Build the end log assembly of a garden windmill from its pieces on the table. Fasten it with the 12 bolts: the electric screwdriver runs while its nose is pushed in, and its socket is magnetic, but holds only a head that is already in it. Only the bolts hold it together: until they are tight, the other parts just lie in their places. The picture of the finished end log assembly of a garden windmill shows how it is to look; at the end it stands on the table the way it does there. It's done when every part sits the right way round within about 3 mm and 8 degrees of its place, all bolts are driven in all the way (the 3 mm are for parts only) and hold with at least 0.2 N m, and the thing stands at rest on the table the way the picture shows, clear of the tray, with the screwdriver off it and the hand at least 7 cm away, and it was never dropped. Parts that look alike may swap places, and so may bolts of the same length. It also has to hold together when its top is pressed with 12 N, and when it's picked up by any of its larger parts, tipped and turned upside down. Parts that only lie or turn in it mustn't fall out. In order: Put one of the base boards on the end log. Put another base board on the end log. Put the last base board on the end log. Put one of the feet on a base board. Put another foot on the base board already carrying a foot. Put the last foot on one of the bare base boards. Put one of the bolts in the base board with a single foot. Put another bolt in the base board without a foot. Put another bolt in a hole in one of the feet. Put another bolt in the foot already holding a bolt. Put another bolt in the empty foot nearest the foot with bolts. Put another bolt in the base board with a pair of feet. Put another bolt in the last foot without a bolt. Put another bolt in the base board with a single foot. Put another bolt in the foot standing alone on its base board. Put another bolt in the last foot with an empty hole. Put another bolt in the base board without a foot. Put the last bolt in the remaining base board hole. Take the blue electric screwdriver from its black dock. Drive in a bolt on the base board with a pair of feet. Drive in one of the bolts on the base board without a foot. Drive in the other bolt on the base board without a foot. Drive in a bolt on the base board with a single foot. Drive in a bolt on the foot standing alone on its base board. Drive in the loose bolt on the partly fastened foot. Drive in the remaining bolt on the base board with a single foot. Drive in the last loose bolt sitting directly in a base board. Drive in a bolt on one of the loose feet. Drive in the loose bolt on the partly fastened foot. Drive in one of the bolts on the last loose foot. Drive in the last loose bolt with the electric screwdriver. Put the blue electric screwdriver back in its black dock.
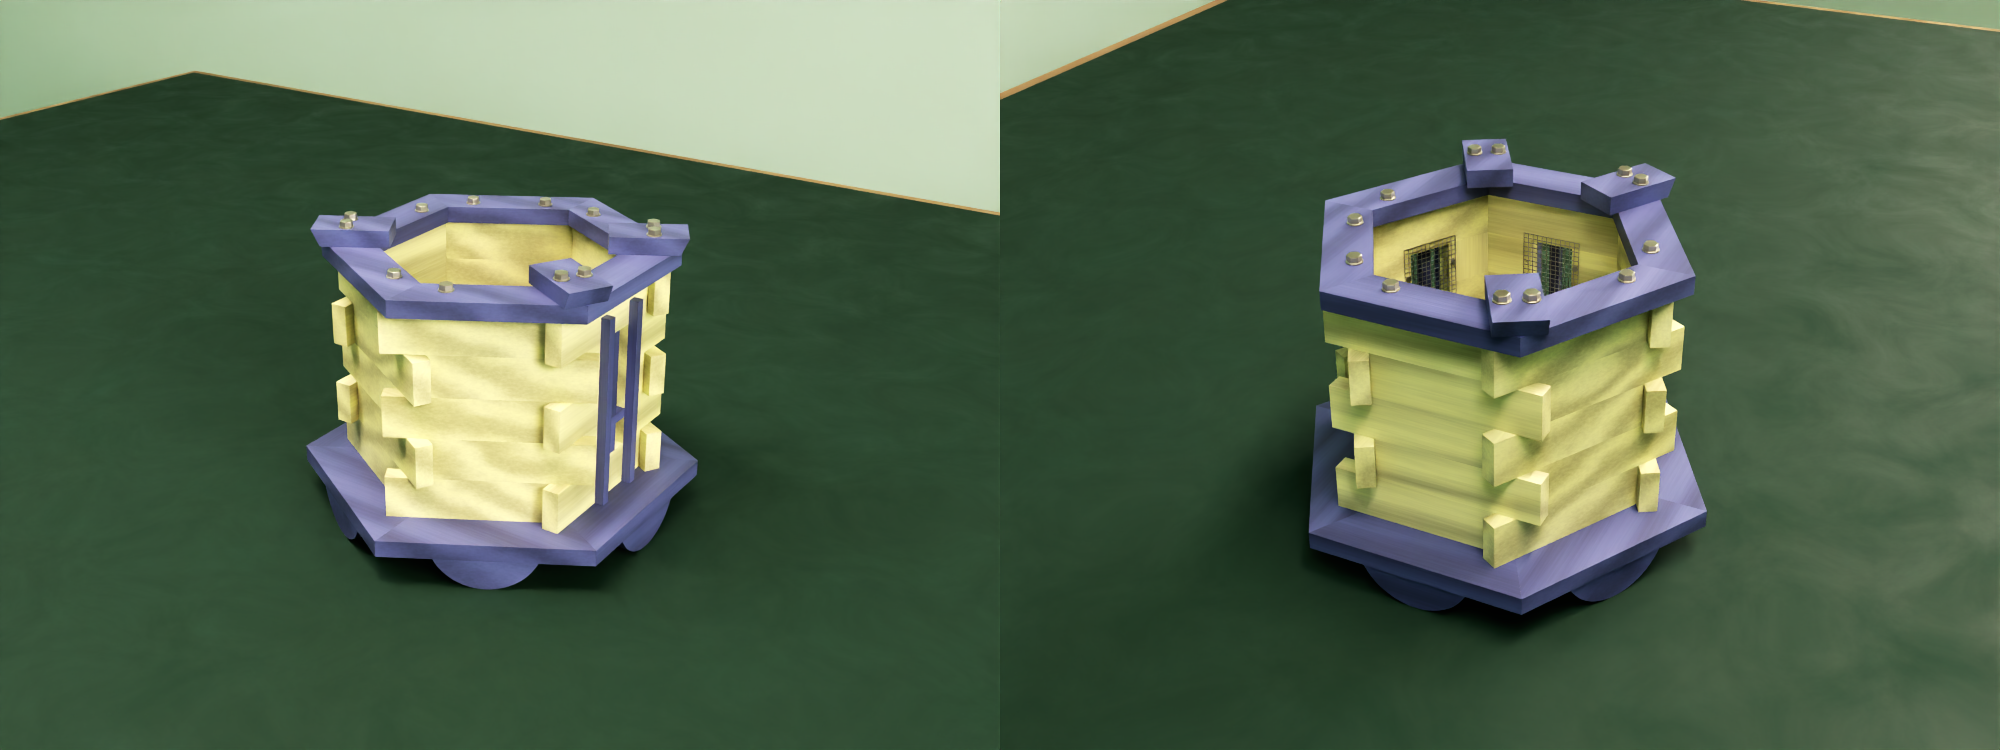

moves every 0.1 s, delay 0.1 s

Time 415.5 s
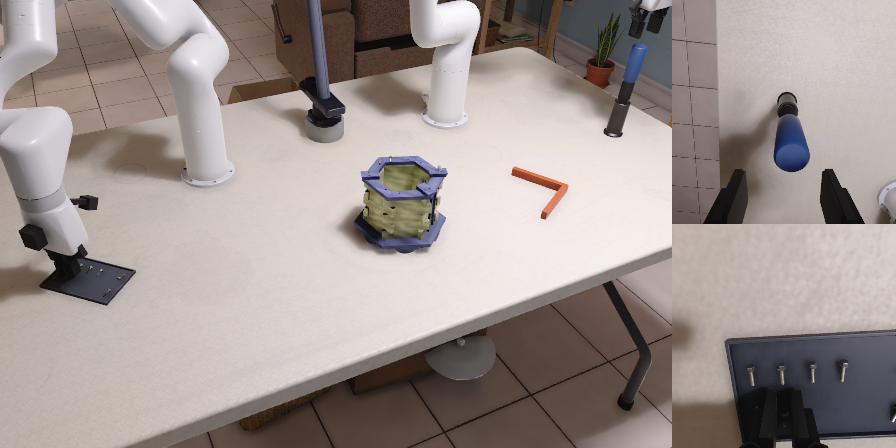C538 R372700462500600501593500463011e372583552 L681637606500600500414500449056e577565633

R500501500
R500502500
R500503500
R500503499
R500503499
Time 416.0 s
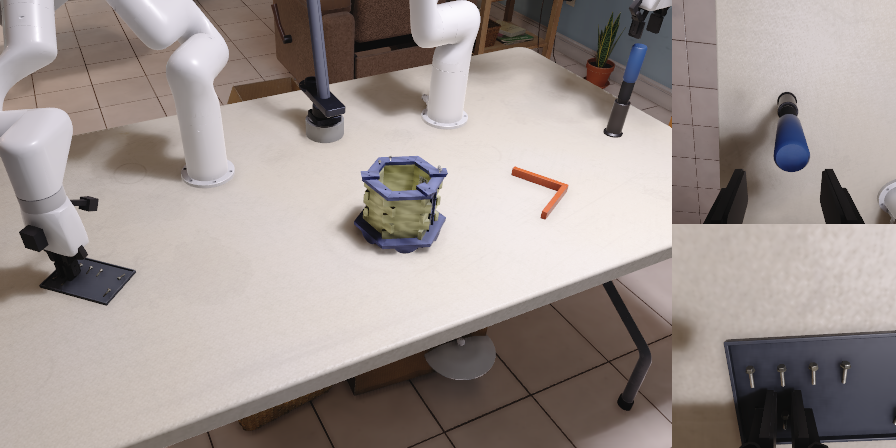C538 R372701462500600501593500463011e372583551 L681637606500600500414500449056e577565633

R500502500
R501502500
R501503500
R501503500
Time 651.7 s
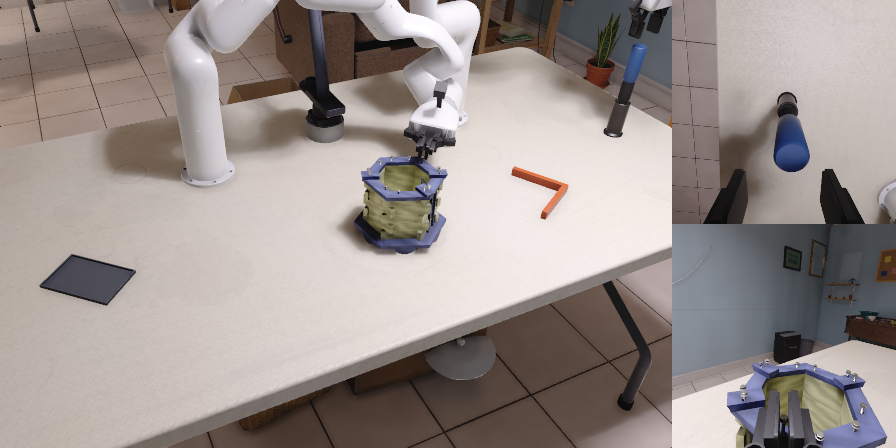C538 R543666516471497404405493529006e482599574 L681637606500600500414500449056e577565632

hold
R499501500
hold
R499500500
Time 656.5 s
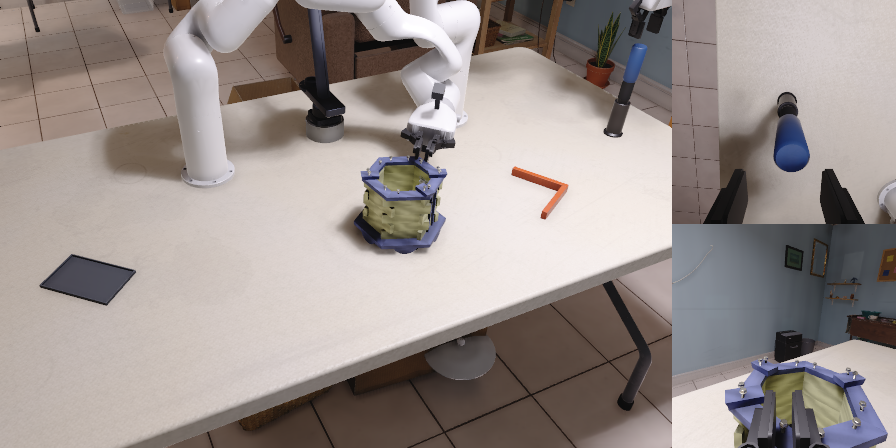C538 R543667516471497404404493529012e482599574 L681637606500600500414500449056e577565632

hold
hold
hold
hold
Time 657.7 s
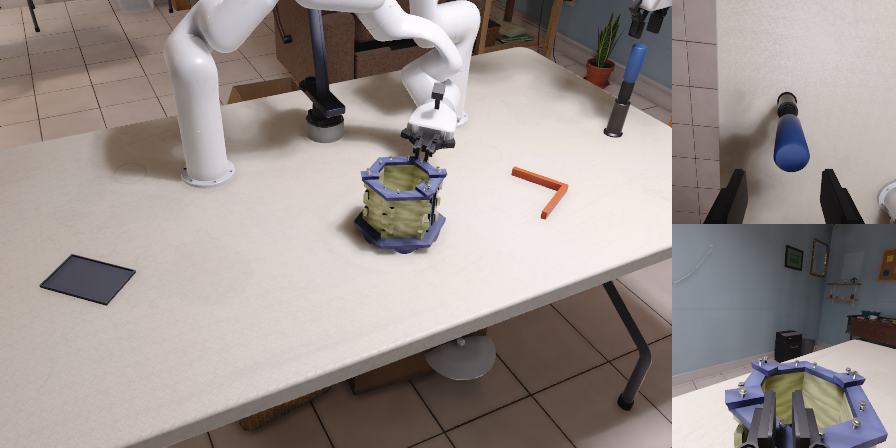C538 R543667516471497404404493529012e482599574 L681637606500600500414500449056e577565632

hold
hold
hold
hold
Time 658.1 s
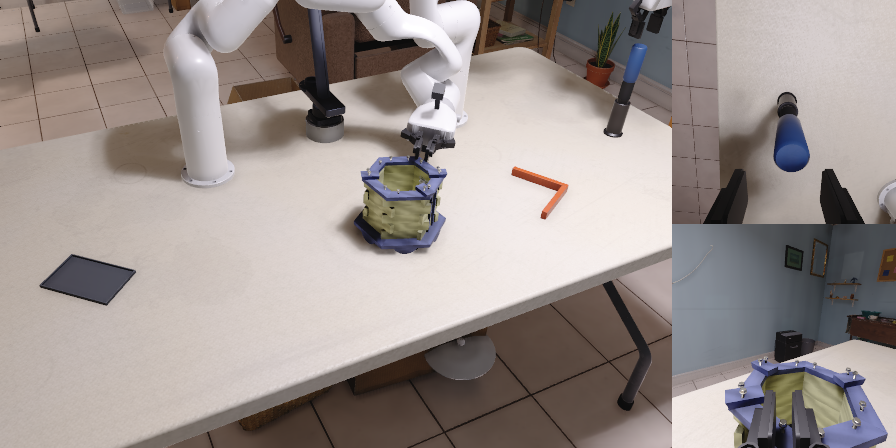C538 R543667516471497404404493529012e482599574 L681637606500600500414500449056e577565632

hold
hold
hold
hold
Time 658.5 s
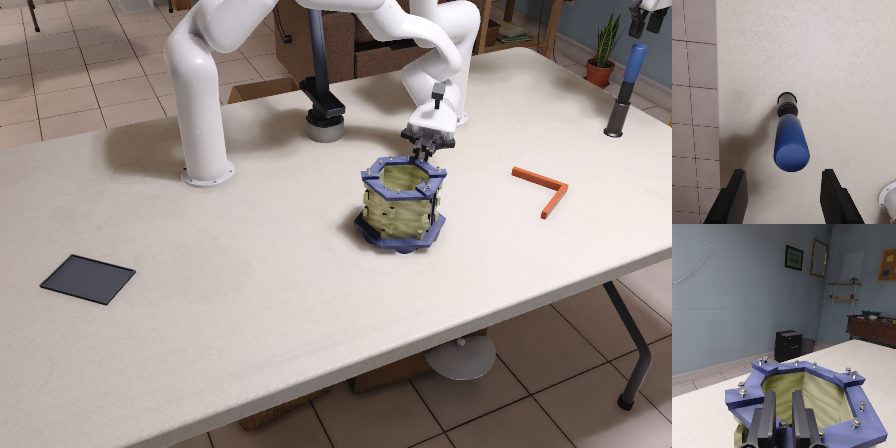C538 R543667516471497404404493529012e482599574 L681637606500600500414500449056e577565632

hold
hold
hold
hold
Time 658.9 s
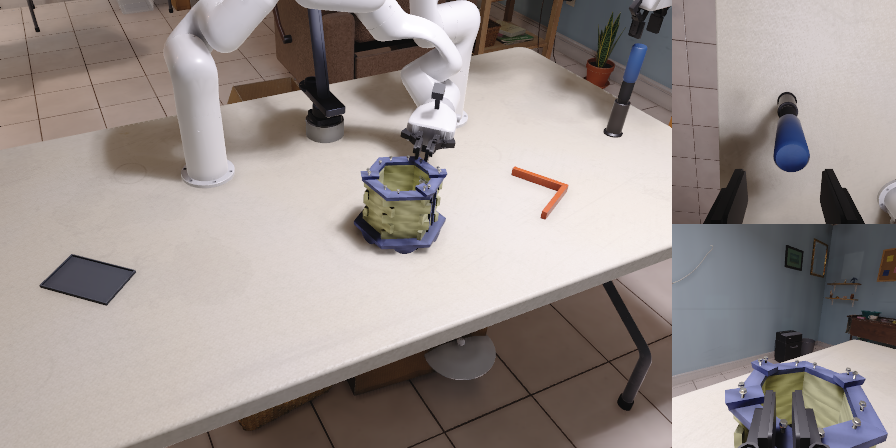C538 R543667516471497404404493529012e482599574 L681637606500600500414500449056e577565632

hold
hold
hold
hold
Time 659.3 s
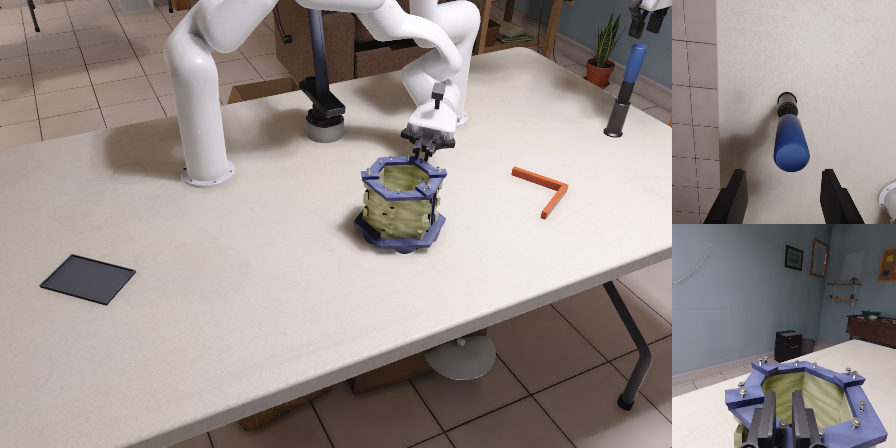C538 R543667516471497404404493529012e482599574 L681637606500600500414500449056e577565632

hold
hold
hold
hold
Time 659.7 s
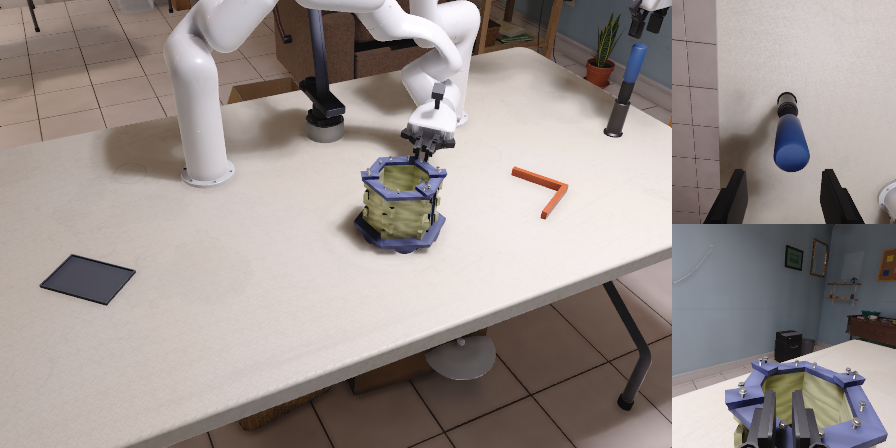C538 R543667516471497404404493529012e482599574 L681637606500600500414500449056e577565632

hold
hold
hold
hold
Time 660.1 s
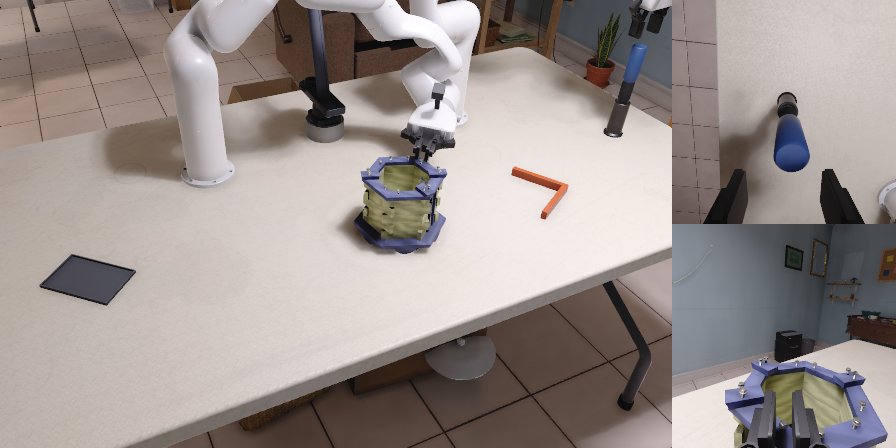C538 R543667516471497404404493529012e482599574 L681637606500600500414500449056e577565632

hold
hold
hold
hold
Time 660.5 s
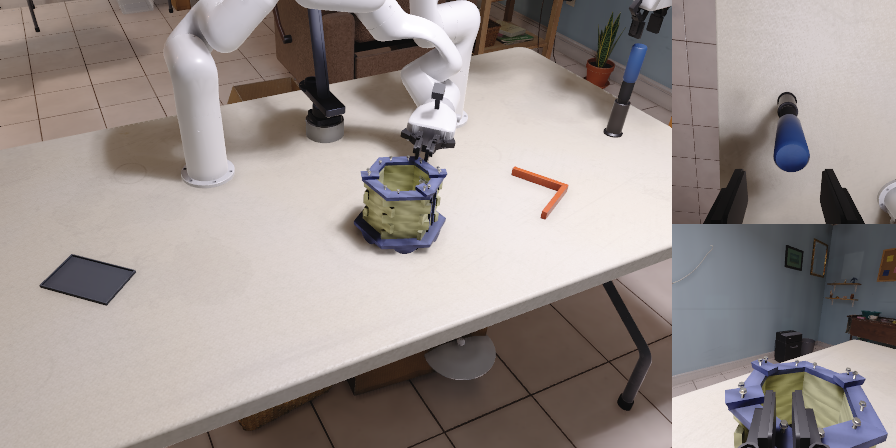C538 R543667516471497404404493529012e482599574 L681637606500600500414500449056e577565632

L500502499500500500497
L499508495
L498515491500500501504
L498520492
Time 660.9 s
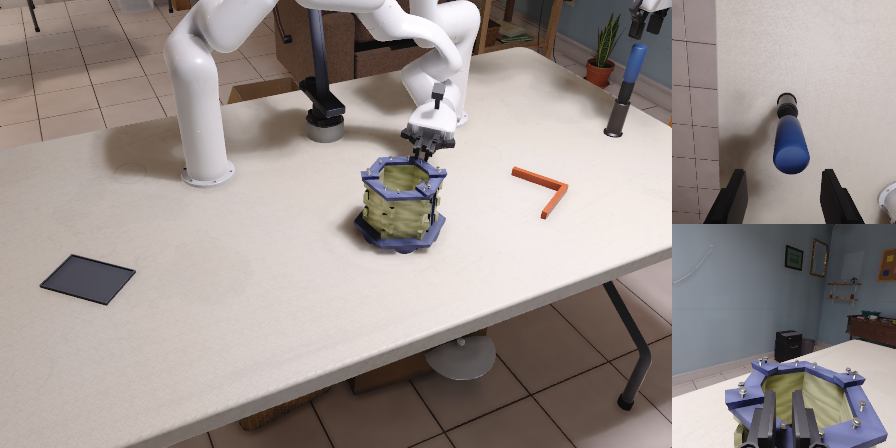C538 R543667516471497404404493529012e482599574 L681638605500600500414500449055e578565632

L500521496
L500521500
L500521500500500500496
L500521501
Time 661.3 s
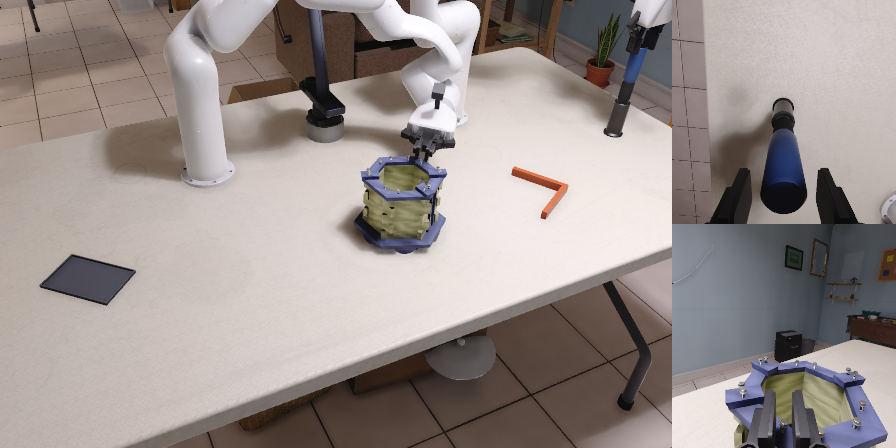C538 R543667516472497404404493529012e482599574 L680647603499600500414499449050e579564630

L500521500
L500519500500500499500
L500516500
L499511501
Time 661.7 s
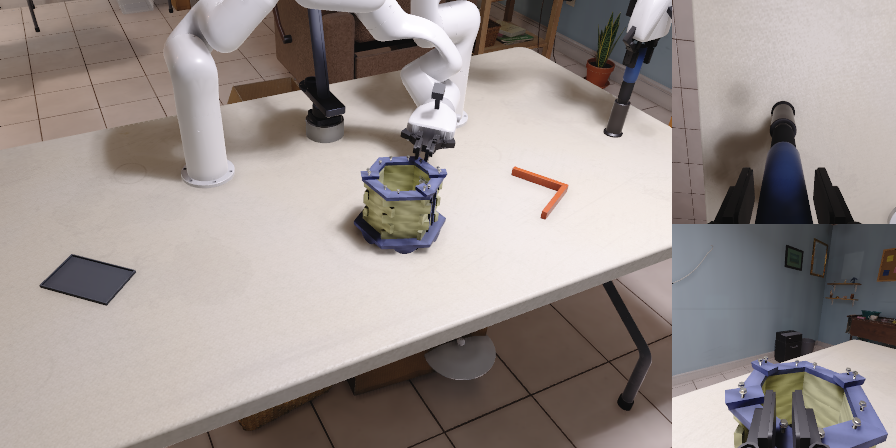C538 R543667516472497404404493529012e482599574 L681655603499600500414499449046e581564627

L500503500500500500503
L501500501500500500503
L501499499500500500503
L500500500500500500495
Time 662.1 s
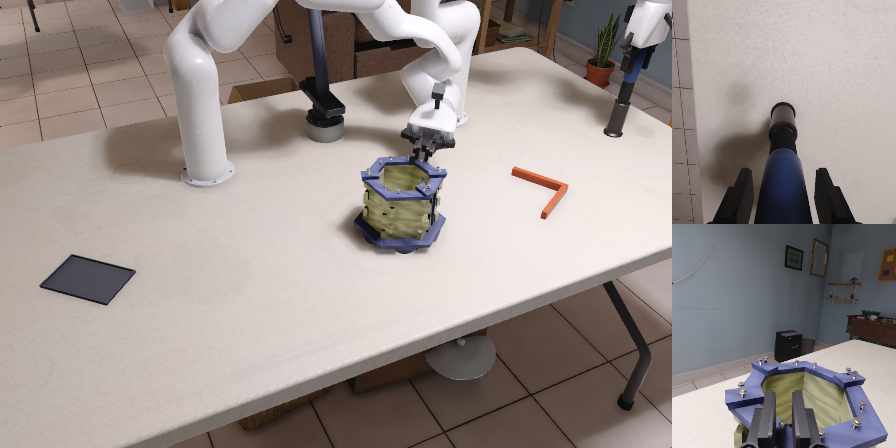C538 R543667516471497404404493529012e482599574 L680658603499600500414499449049e581564626

hold
hold
hold
hold
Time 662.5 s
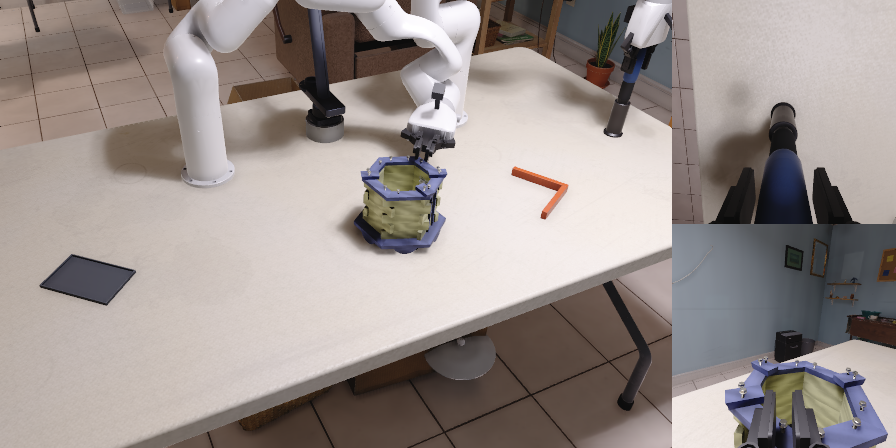C538 R543667516471497404404493529012e482599574 L680658603499600500414499449044e581564626

hold
hold
L500501500
L500502500
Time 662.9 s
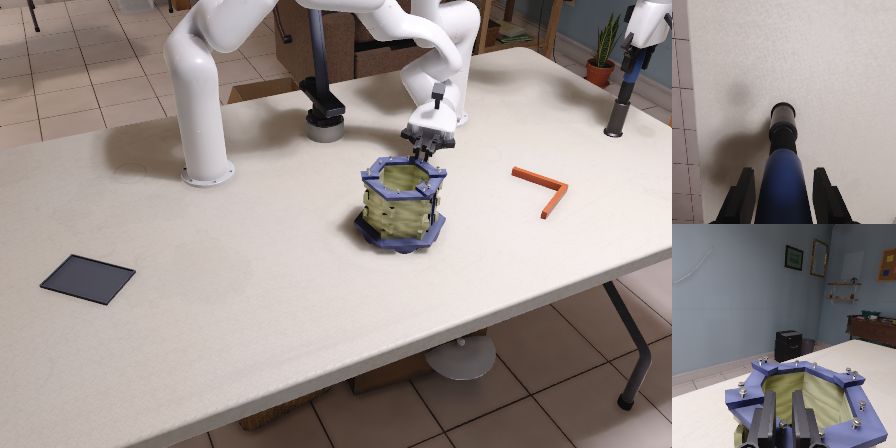C538 R543667516471497404404493529012e482599574 L680658603499600500414499449044e581564626

L500503500
L500503500
L500504500
L500504500
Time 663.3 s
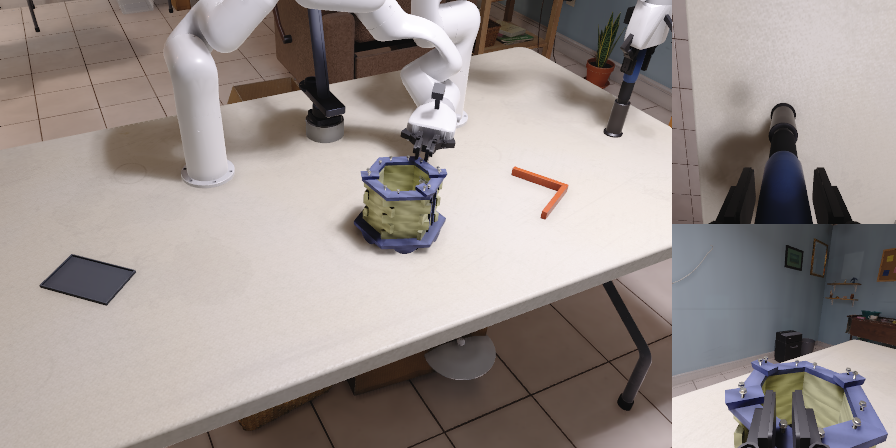C538 R543667516471497404404493529012e482599574 L680659603499600500414499449044e582564626

L500503500
L500503500
L500503500
L500503500
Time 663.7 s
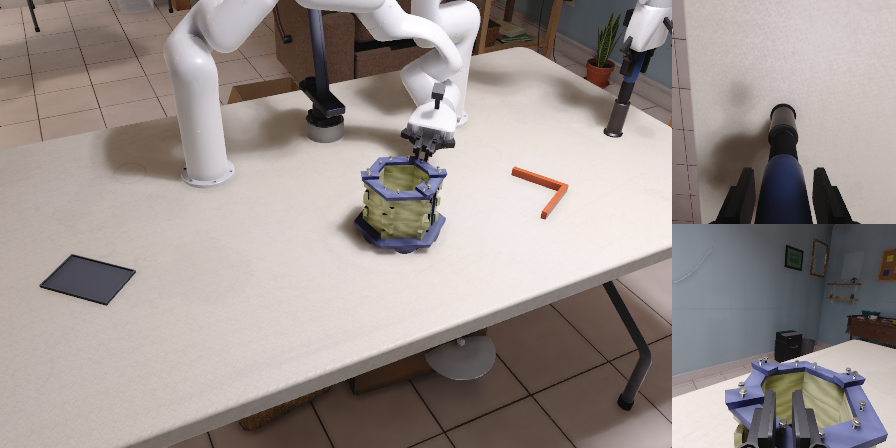C538 R543667516471497404404493529012e482599574 L680660603499600500414499449044e582564625

L500503500500500500460
L500500500500500500460
L499500500500500500460
L500500500500500500460
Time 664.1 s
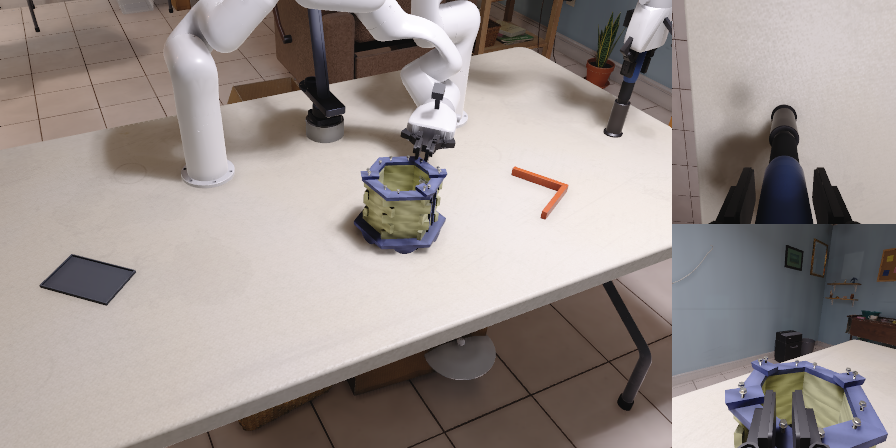C538 R543667516471497404404493529012e482599574 L681660603499600500414499449043e582565625

L500500500500500500466
hold
hold
hold
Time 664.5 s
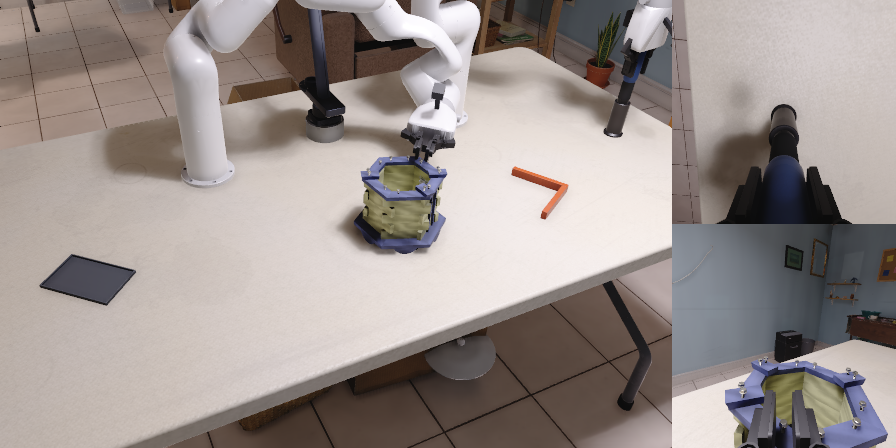C538 R543667516471497404404493529012e482599574 L681660603499600500414499449034e582564625

hold
hold
hold
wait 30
R500494500 L500494500
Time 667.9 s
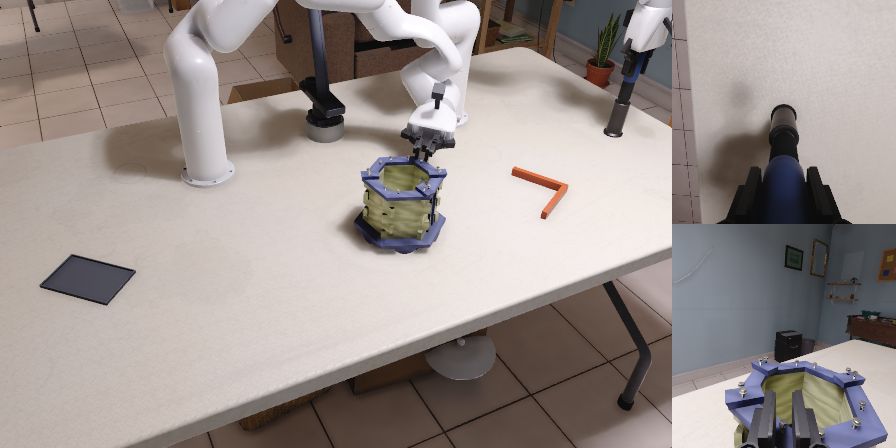C538 R543667516471497404404493529012e482599574 L681660603499600500414499449034e582564625

R500484500 L499483500
R499473499502496500503 L500471500
R496469498504490500500 L502462500
R494467497507483499497 L501461500
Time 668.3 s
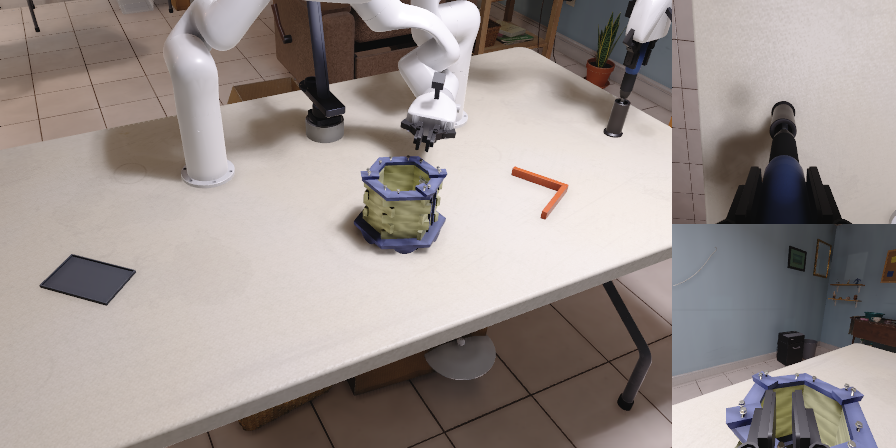C538 R542659516475499403403493525012e479594573 L680653603499600500414499449034e580564628

R492467497509477500500 L501460500
R491466496510475500493 L499465499
R488466496511473500500 L497465497500501500500
R484471495511473499500 L493469495
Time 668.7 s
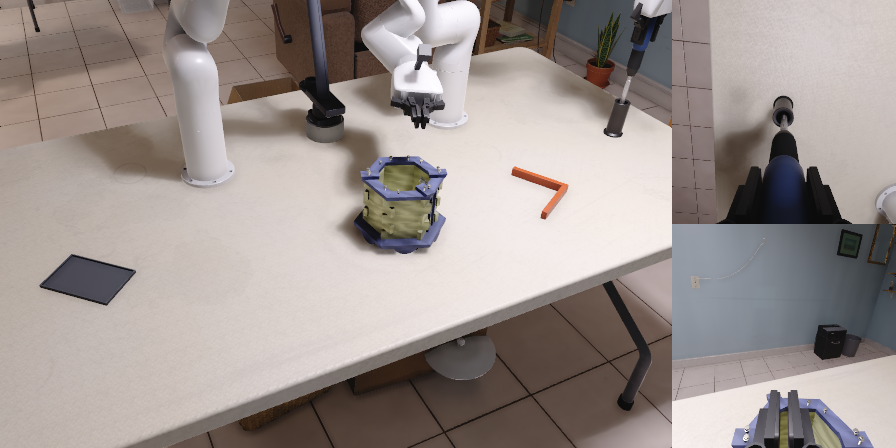C538 R539645514507511401401492492006e457574565 L680638603499600500414499449034e578564631

R477483492510474500500 L488474491500502500500
R472494490510474500494 L481478488500503500500
R469500489510473500500 L473480482500505500500
R470509490510473499500 L465484478500507500500
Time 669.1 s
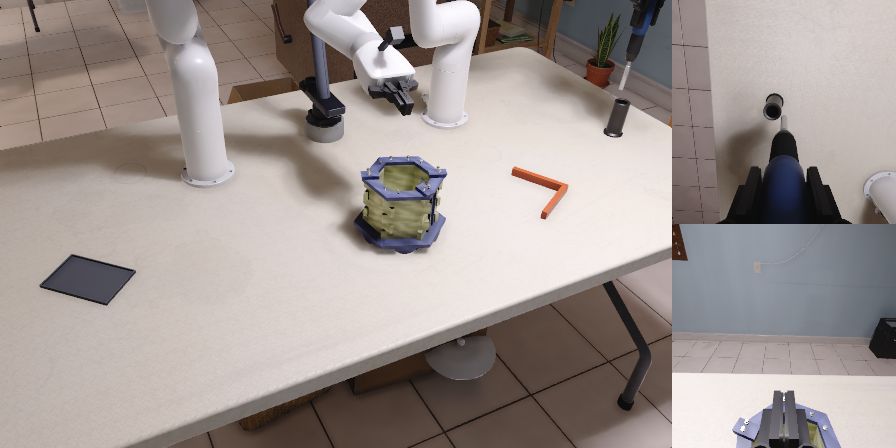C538 R530639511542525413410496456000e422564551 L674628599499600500412499452034e575565635

R476519492510473499500e429521478 L458490474500508500500
R481528494509473499500 L454493472500508500500
R484532495509473499500 L453493469500508501500
R486533497508476499500 L454493470500508501500
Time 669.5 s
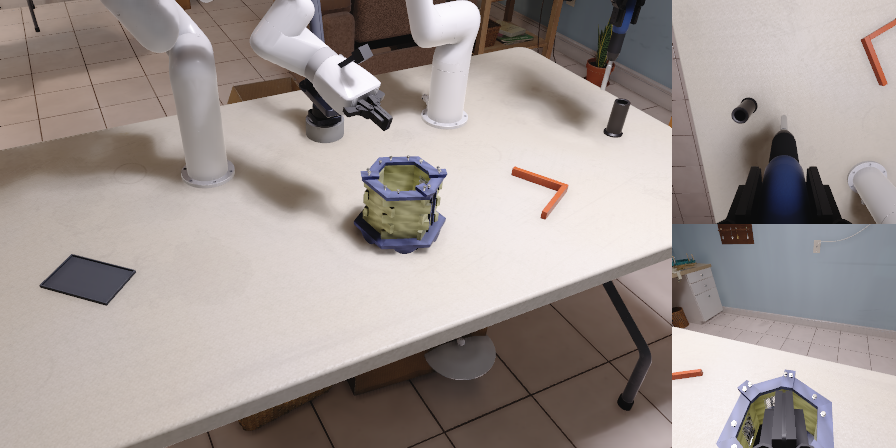C538 R521647509571534438433504426000e393571541 L657624588500600501407500462034e568567645

R488529495507482499500 L452493469500509501500
R492526497504489500500 L451493469500509500500
R497522497502495500500e508501483 L453494470500508500500
R499518499 L453493469500508500500
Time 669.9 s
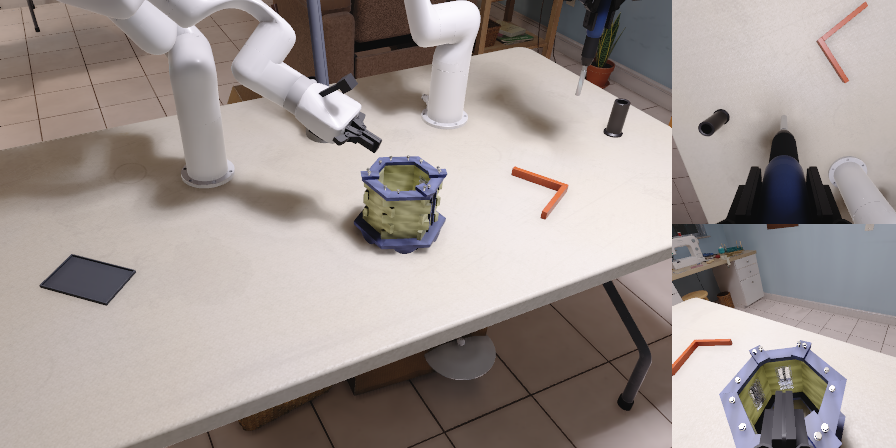C538 R517659508583537459452512413000e388574535 L637621576500600501404500473034e564570651

Re505500492 L453494470500508501500
L453493471500508501500
R500500499 L454493471500508501500
L453493470500508500500
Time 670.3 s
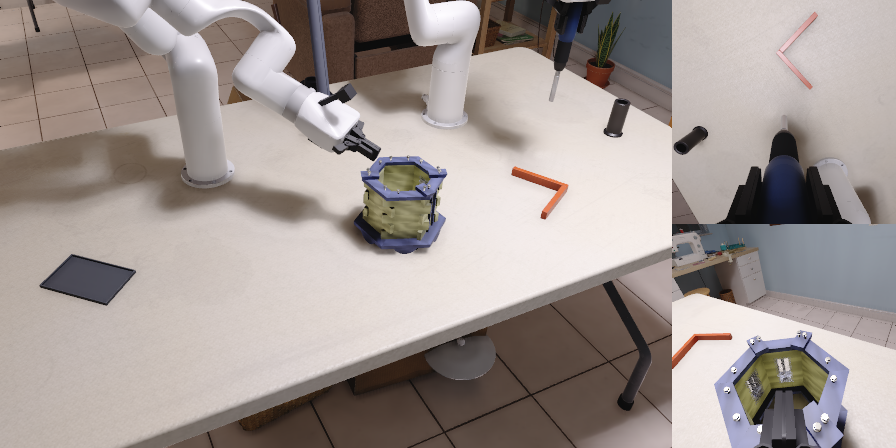C538 R517662508584537460452512413000e390575531 L618619563500600501401500485034e563571653

L453492470500508500500
L453492470499508500500
L454493470500509501500
L456493471500508501500
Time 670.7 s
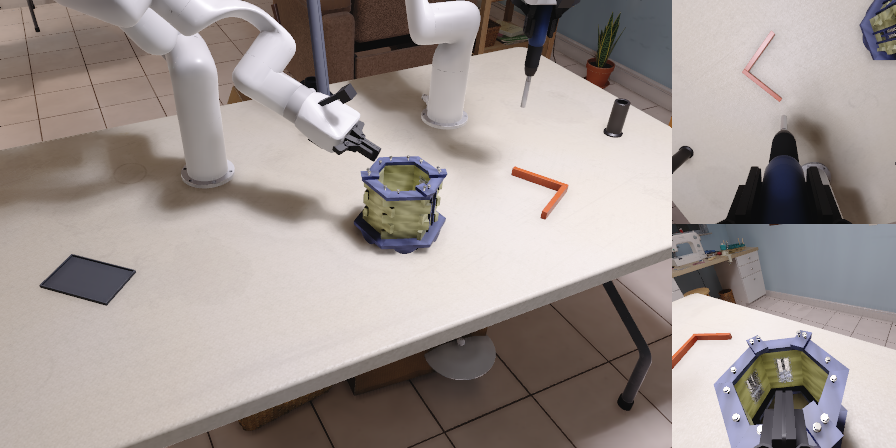C538 R517662508583537459452512413000e391575531 L598616551500600501400500496034e565569651

L455493470500508500500
L455493470499508500500
L454493470500508500500
L455493470500508500500
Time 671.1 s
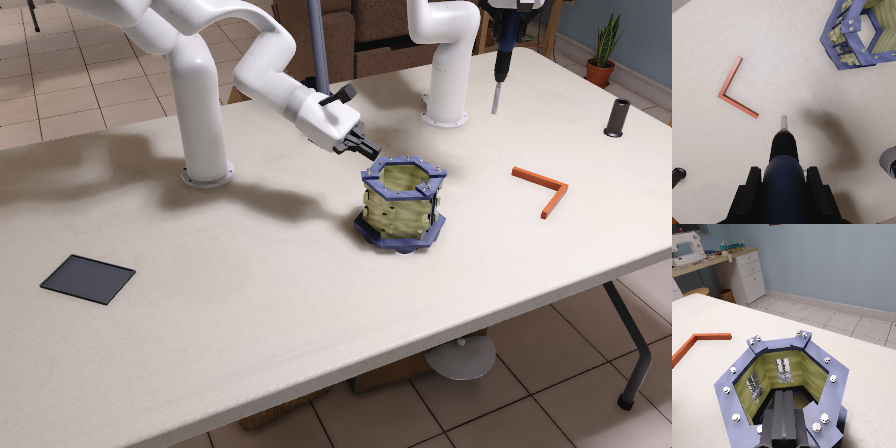C538 R517662508583537459452512413000e391574531 L580614538500600501400500508034e567567644

L453494471500509500500
L454494471499508501500
L455494472499508500500
L455494471500508500500
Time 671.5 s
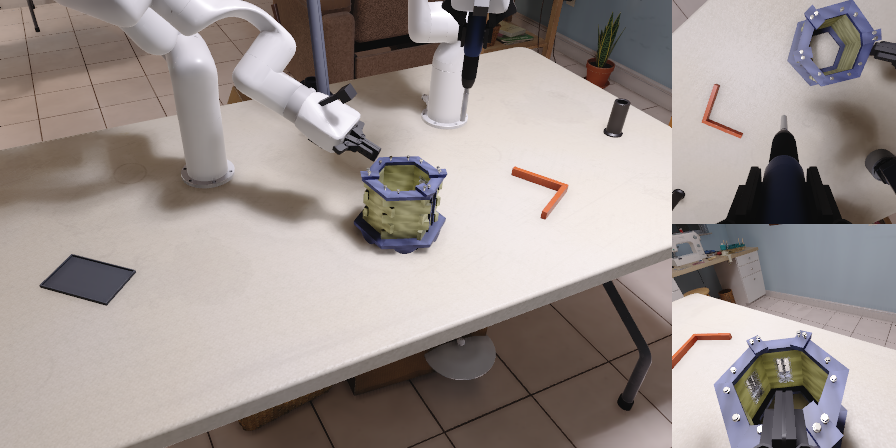C538 R517662508583537459452512413000e391574531 L561611526500600501402499520034e568564632

L454494471500508500500
L463498476500506500500
L474505484500505501500
L486514492
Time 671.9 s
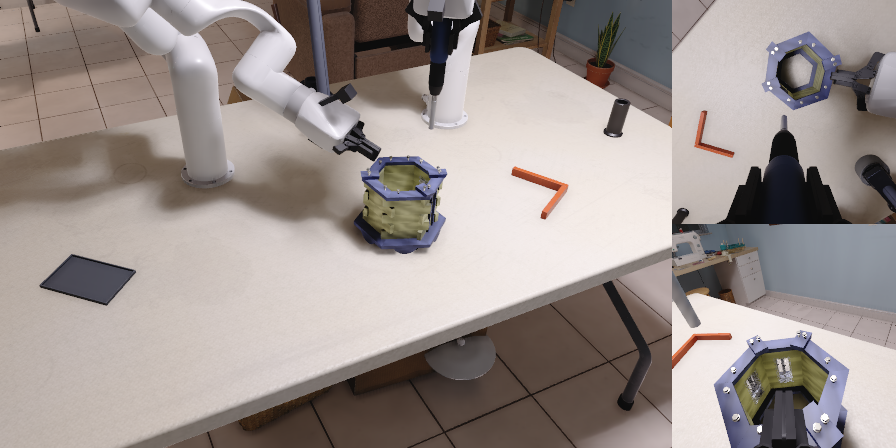C538 R517662508583537459452512413000e391574531 L544610515500600501405500530034e568564618

L495519497499501500500
L499517500
L501508500
L501500500
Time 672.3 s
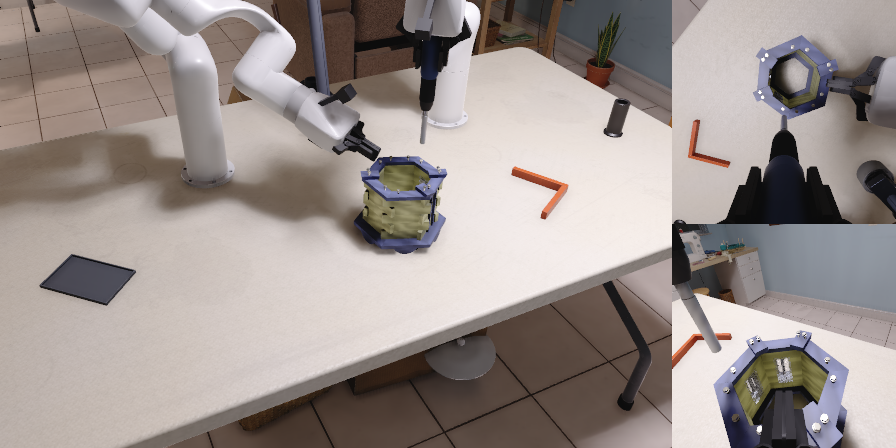C538 R517662508583537459452512413000e390575531 L542617514500600501405500532034e568564616

hold
hold
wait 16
R501503500
R501507501
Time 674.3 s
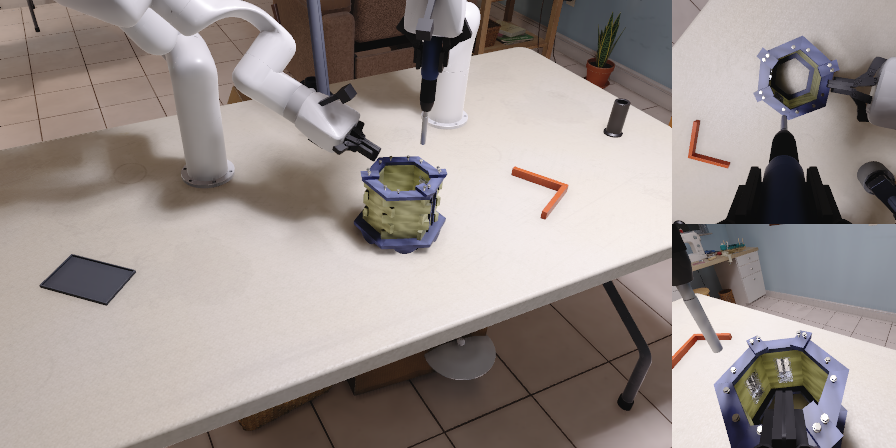C538 R517662508584537459452512413000e391575531 L542617514500600501405500531034e568564617

R500510501499501501500
R500510501
R500506501500500500500
hold
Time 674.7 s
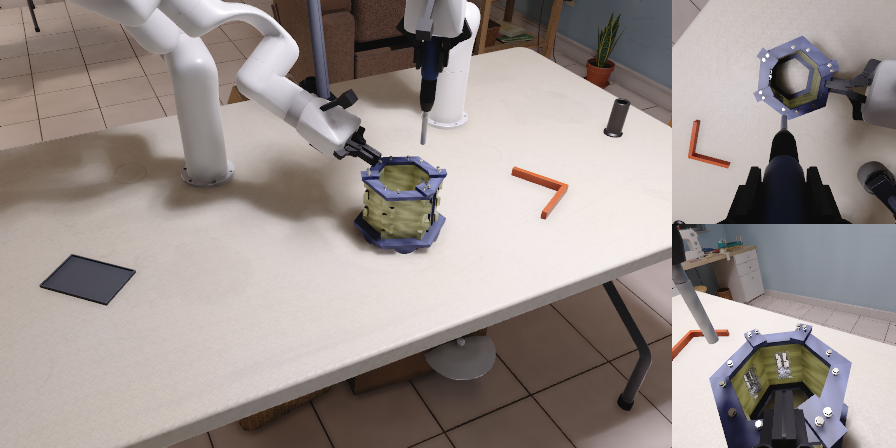C538 R517666508583537458452511413000e394573531 L542617514500600501405500531034e568564617

hold
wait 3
R500501500
R501502500
R500503500
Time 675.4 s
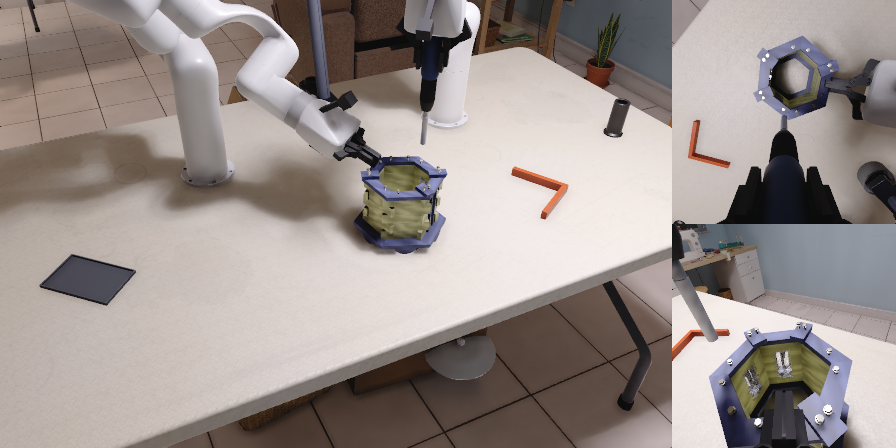C538 R517666508583537459452512413000e395573530 L542617514500600501405500531034e568564617

R500503499e501502494
R499504499
R500503500e498504492
R500503501
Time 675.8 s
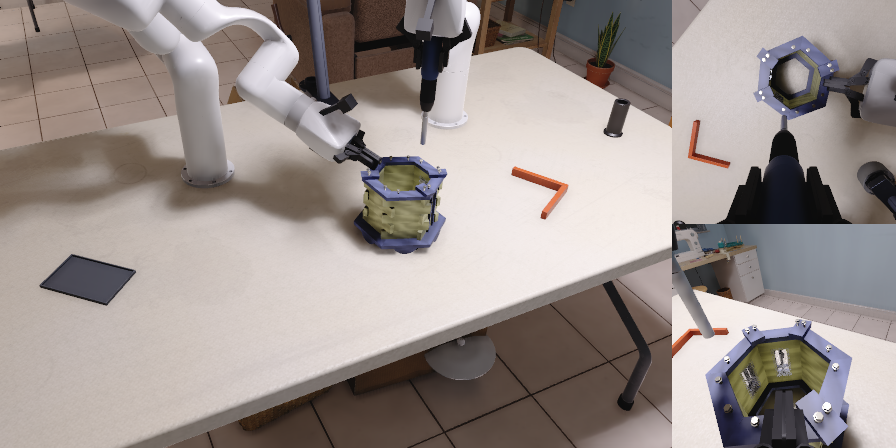C538 R517668508583537459452511413000e396573529 L542617514500600501405500531034e568564617

R499504500
R500500500
hold
hold
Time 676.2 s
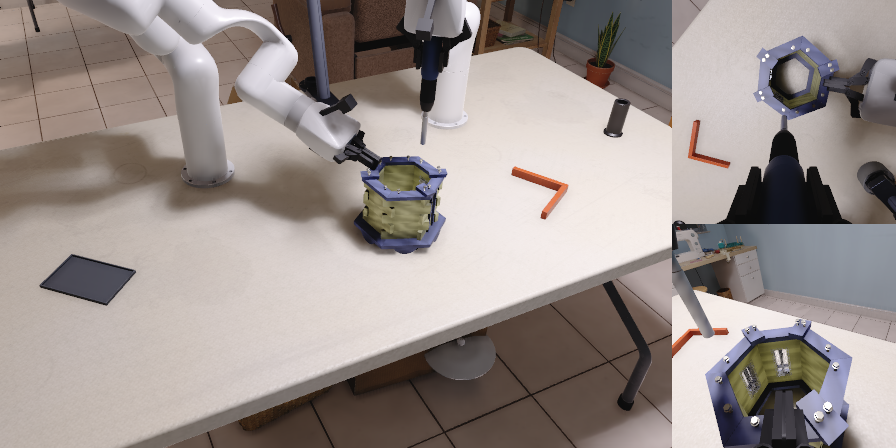C538 R517668508583537459452511413000e395574527 L542617514500600501405500531034e568564617

R500500500
hold
hold
hold
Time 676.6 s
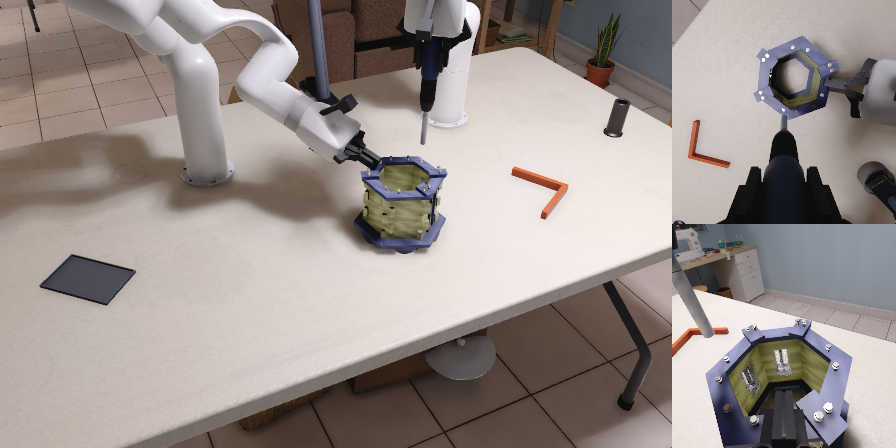C538 R517668508583537459452511413000e395574527 L542617514500600501405500531034e568564617

R500501501
R500502501
R500503501
R500504500
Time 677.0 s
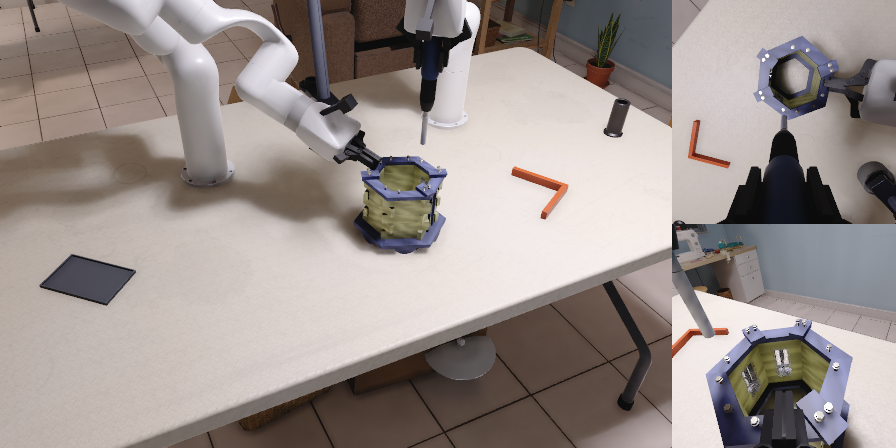C538 R517668508583537459452511413000e395574527 L542617514500600501405500531034e568564617

hold
hold
hold
hold
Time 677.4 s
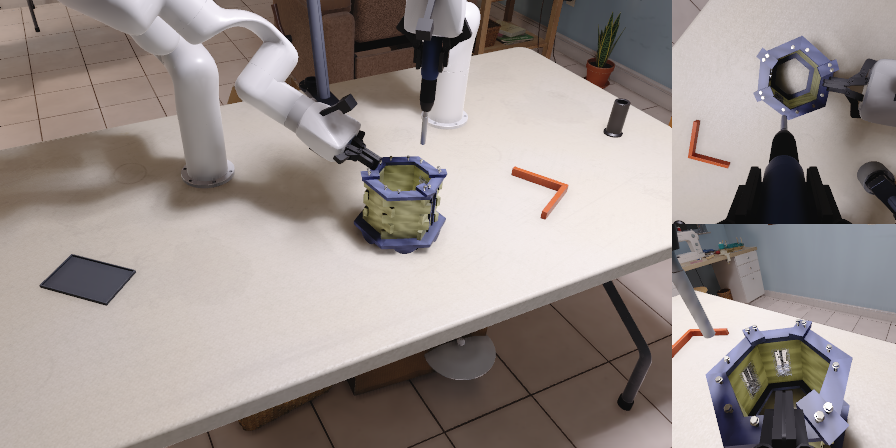C538 R517668508583537459452511413000e395574527 L542617514500600501405500531034e568564617

hold
hold
R500505501
hold
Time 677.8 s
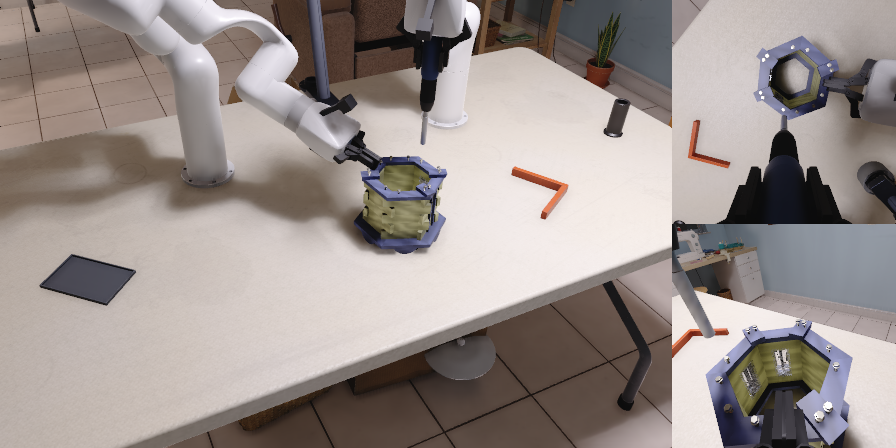C538 R517668508583537459452511413000e395574527 L542617514500600501405500531034e568564617

R499506501
hold
hold
hold
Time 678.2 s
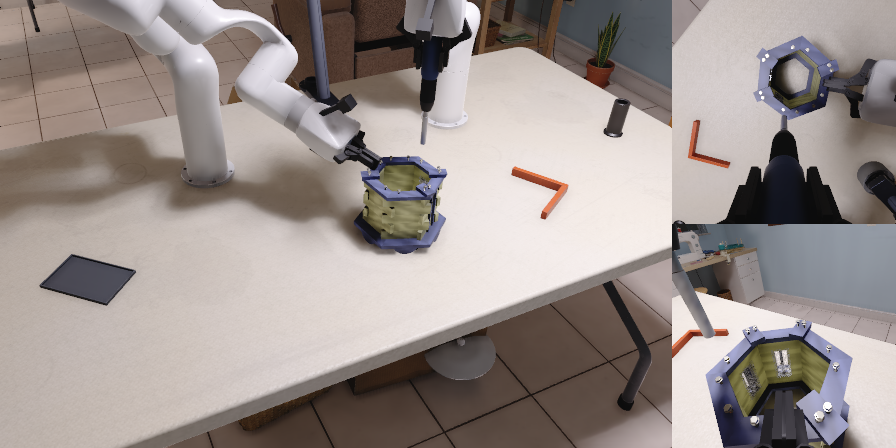C538 R517668508583536458452511413000e395574527 L542617514500600501405500531034e568564617

hold
hold
hold
R500507501
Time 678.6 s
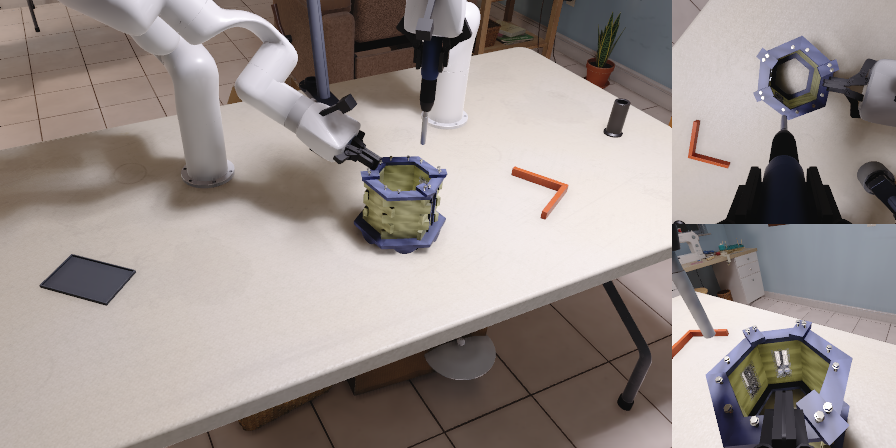C538 R517668508583536458452511413000e395574527 L542617514500600501405500531034e568564617

hold
R500508501
hold
hold
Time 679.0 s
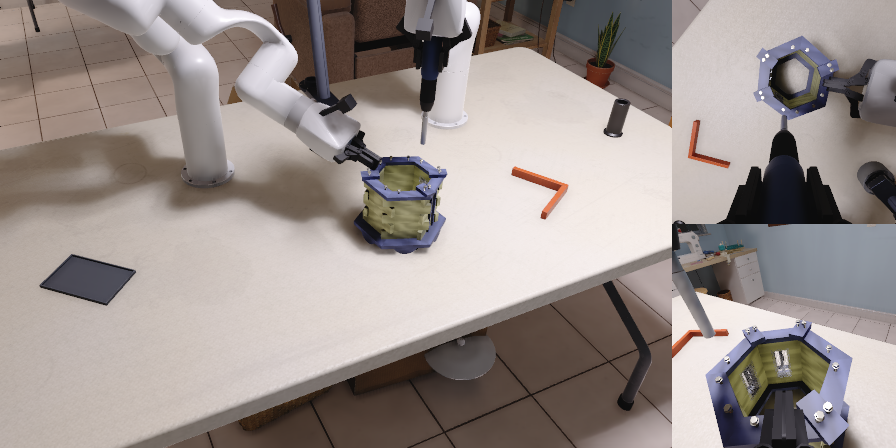C538 R517668508583536458452511413000e395574527 L542617514500600501405500531034e568564617

hold
hold
hold
hold
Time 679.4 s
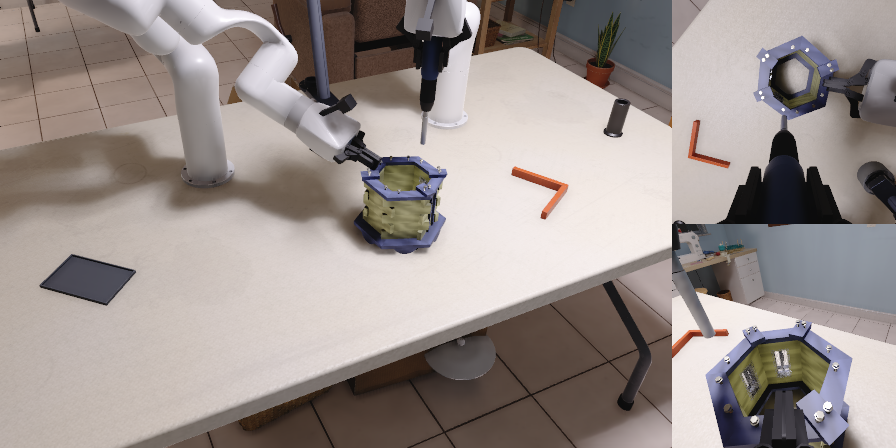C538 R517668508583536458452511413000e395574527 L542617514500600501405500531034e568564617

hold
hold
hold
hold
